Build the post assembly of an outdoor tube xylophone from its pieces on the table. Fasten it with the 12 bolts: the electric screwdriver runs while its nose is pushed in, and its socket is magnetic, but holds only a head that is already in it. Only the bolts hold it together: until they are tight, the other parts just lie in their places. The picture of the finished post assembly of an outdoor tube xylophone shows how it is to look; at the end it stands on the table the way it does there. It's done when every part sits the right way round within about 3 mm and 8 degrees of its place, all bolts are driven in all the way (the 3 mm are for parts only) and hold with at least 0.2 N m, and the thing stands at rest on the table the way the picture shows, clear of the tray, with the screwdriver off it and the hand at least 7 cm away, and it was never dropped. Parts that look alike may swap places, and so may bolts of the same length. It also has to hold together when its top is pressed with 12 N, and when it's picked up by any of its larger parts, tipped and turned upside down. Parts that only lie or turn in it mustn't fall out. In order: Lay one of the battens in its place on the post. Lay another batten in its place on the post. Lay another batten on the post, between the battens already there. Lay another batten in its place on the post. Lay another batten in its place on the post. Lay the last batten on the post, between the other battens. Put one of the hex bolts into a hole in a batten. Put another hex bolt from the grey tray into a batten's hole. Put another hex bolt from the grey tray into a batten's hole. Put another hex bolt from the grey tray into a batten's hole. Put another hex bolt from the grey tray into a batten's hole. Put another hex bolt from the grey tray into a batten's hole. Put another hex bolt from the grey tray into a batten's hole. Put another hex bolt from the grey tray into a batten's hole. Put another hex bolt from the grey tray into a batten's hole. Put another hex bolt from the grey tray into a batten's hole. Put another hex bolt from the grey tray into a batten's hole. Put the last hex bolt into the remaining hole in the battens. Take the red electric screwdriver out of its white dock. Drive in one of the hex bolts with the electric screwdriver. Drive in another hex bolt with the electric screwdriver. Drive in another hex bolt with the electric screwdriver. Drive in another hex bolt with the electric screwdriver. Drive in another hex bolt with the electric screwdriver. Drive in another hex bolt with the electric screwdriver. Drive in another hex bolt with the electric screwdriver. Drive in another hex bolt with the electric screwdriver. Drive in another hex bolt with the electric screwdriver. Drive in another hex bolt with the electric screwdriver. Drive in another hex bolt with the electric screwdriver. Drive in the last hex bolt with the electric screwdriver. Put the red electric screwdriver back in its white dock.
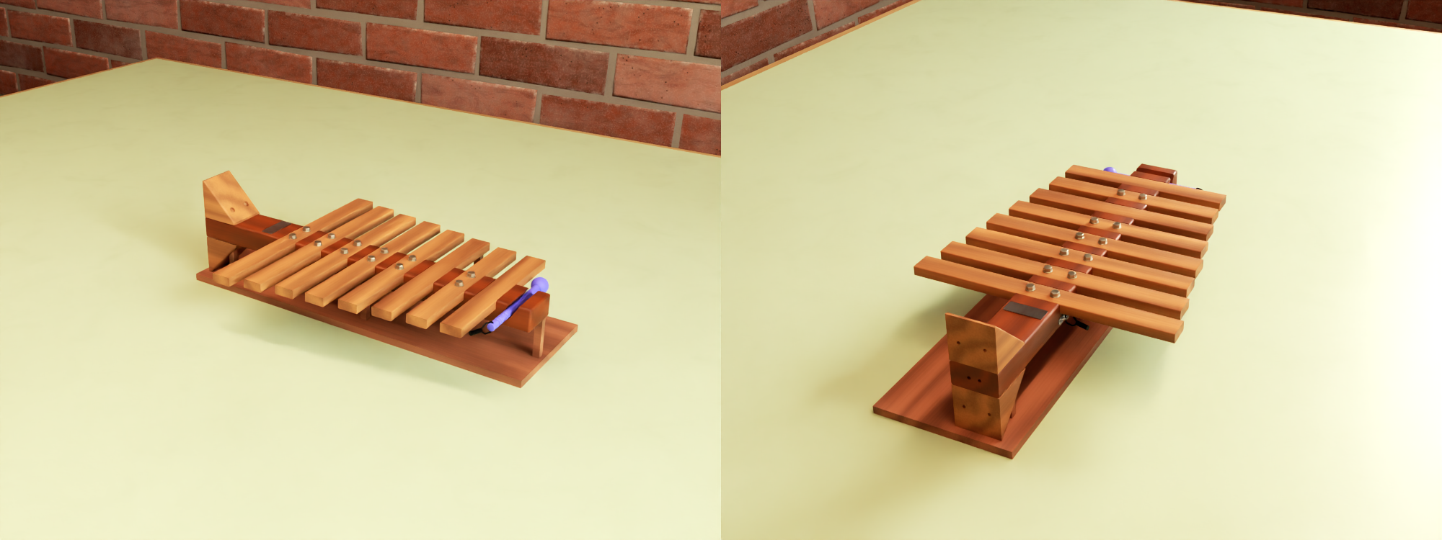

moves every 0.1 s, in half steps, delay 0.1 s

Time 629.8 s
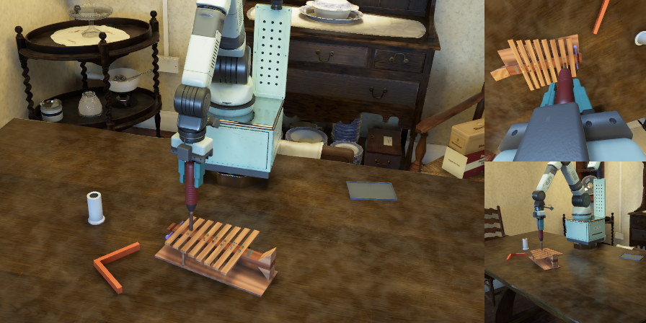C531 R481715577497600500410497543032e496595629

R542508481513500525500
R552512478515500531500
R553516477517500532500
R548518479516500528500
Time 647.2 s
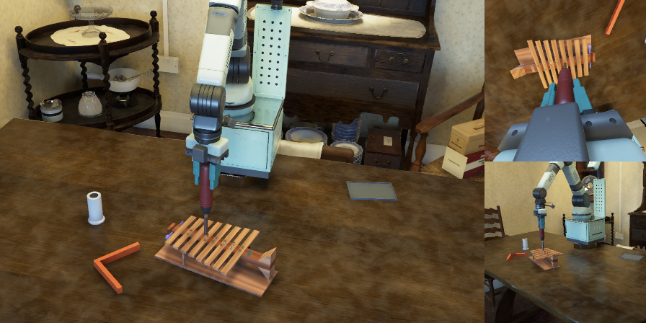C531 R490711569499600499410500544032e502596628

hold
hold
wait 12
R501498504
R505500509
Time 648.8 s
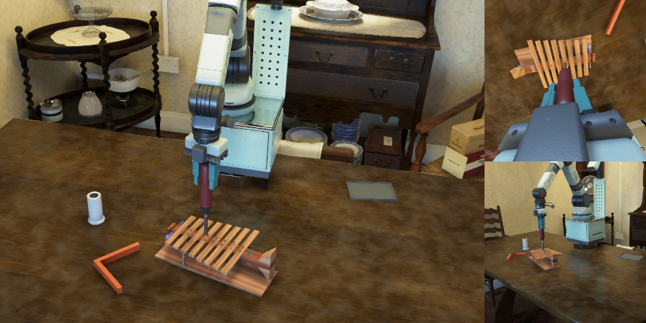C531 R490711569500600499410500544032e501596628

R506500511
R506502511
hold
R501500504
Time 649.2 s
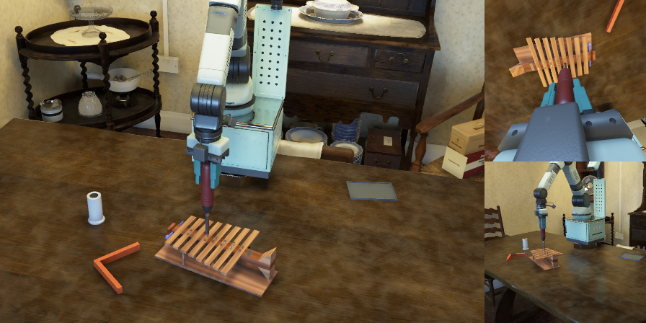C531 R491711571500600499410500544032e502595629

hold
R500498500
hold
hold
hold
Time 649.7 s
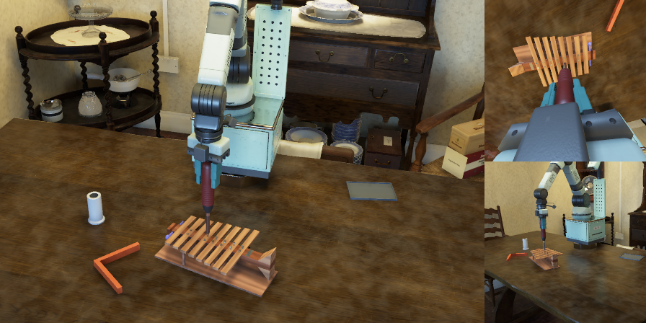C531 R491711571500600499410500544032e502595629

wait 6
R500502500
R500506500
R501508502
R501506502
R501508502
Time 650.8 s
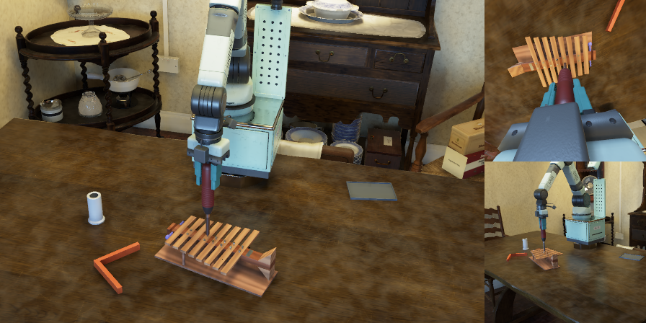C531 R491712571500600499410500544032e502596628

hold
R501506502
R501508502
R501506502
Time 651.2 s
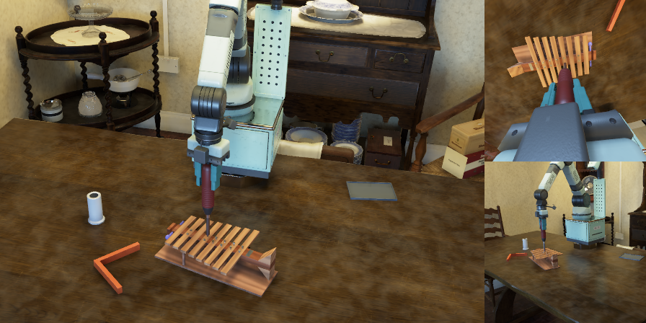C531 R491713571500600499410500544032e502596628

R501506502
hold
R501508502
hold
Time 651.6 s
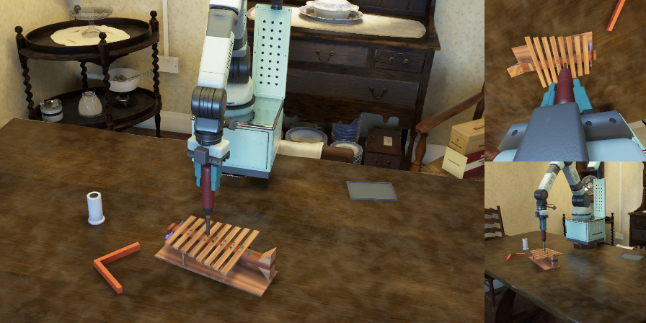C531 R491713571500600499410500544032e502596628

hold
hold
hold
hold
